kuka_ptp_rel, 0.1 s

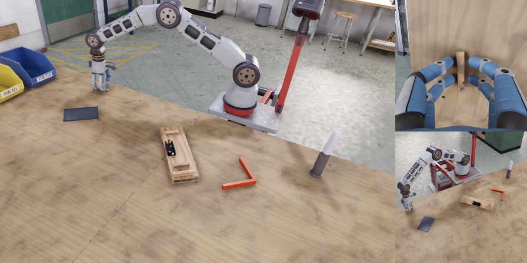R joints 72 54 66 0 60 -86, 536 -677 24, 0 0 -100, 97 24 0, 24, tips 19 -20 147, 18 20 147, -18 20 147, -18 -20 147. Torso joints 296. Base. Camera 1562 265 764, -75 -28 -59, -42 91 9

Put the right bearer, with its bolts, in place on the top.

PTP_REL {A1 0.00, A2 0.10, A3 0.01, A4 0.00, A5 -0.11, A6 0.00}
GRIP(24.7)
